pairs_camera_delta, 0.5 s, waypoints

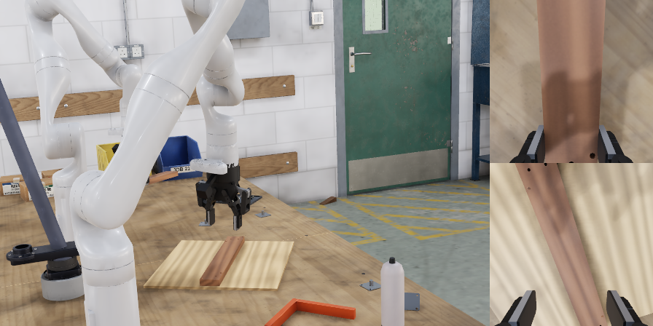R -49 132 1633, 2 95 31, -88 -14 46, 63. L -325 45 2120, 8 99 14, -88 0 48, 43. Camera 584, -5 -98 -21

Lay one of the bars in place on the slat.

R: position x=+11 y=-17 z=-16 rotation rx=+9.4 ry=+26.4 rz=+15.3 | L: position x=+58 y=-19 z=-78 rotation rx=-17.5 ry=-24.8 rz=-5.4 grip=-10
